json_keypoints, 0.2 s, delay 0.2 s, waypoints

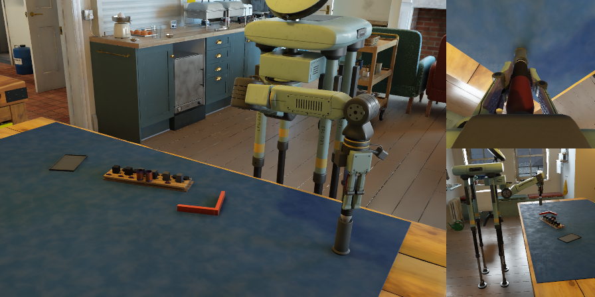R 639 396 163, 0 0 -100, -76 -65 0, 30. Base. Camera 1690 650 707, -79 -49 -37, -53 85 2
{"arm": {"points": [638.3, 395.9, 282.6, 657.6, 412.7, 162.7, 619.4, 380.0, 162.5]}, "base": [0.0, 0.0, 0.000]}

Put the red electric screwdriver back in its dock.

{"arm": {"points": [638.3, 395.9, 276.6, 646.1, 402.9, 156.6, 630.9, 389.9, 156.5]}, "base": [0.1, 0.6, 0.000]}
